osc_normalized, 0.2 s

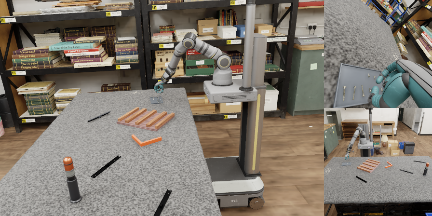R 508 -225 66, 0 1 -100, 83 -56 0, 2, tips 15 29 90, 15 50 92, 6 36 62. Base. Camera 474 1844 743, 1 -93 -36, -100 1 -6

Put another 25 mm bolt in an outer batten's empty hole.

[-0.030, -0.066, -0.034, 0.051, -0.043, -0.181, 0.95, 0.000, 0.000, 0.000, 0.000, 0.000, 0.000, 0.000, 0.000, 0.000, 0.000, 0.000, 0.000]
